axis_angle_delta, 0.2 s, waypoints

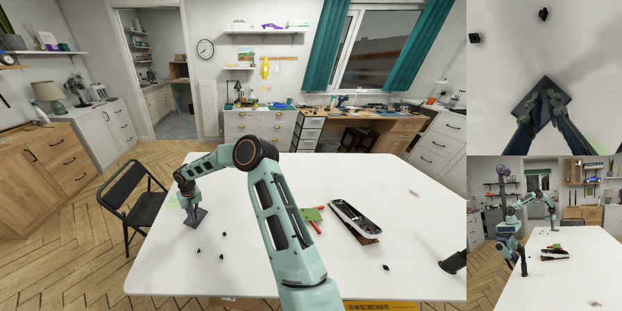R 490 339 42, -1 0 -100, -55 84 0, 13. Base. Head 1 33. Camera 9 136 725, 84 1 -54, 1 -100 0

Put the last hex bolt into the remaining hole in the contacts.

position: 0.0 0.0 -0.8; gripper: 1.2
base: 0.0 0.0 0.0
head: 0.0 -0.1
